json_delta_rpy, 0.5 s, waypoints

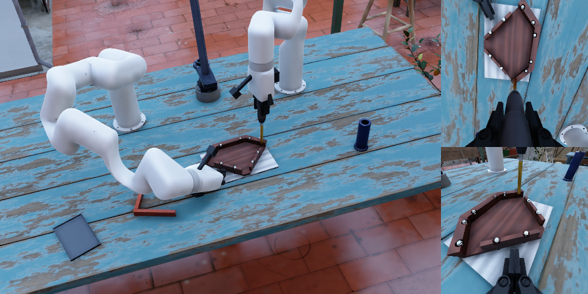R 479 -81 31, -48 71 -52, 83 56 0, 0. L 375 101 190, 0 -1 -100, -99 -17 0, 33. Camera 1536 -289 1113, -73 15 -67, 27 96 -7

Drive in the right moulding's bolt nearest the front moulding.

{"right": {"position": {"x": -0.4, "y": -1.1, "z": -9.7}, "rotation": {"roll": -0.6, "pitch": -0.2, "yaw": -0.4}}, "left": {"position": {"x": -0.7, "y": -0.7, "z": 18.5}, "rotation": {"roll": 0.3, "pitch": 0.3, "yaw": -0.7}, "grip": 0.00}}
